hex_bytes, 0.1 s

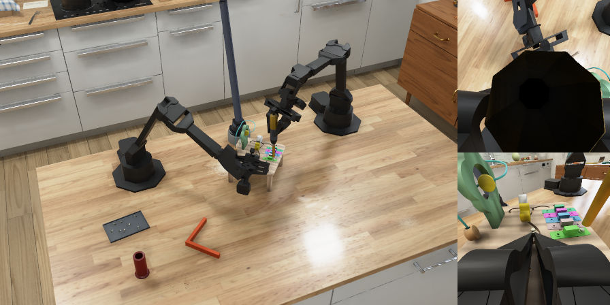R 88 1200 1461, 31 39 87, 94 2 -34, 2. L 149 1066 1444, -34 90 -28, -67 -2 75, 28. Camera 1310, -1 63 78, 100 1 0

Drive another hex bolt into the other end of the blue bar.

81E7FF800811852802FFF800800800800800800A87
